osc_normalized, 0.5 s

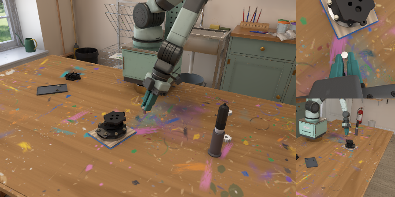R 354 138 100, 24 -27 -93, -49 -86 12, 11. Camera 1057 463 545, -80 -37 -47, -43 90 3

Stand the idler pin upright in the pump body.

[0.262, -0.407, 0.058, -0.299, -0.323, 0.059, 1.00]
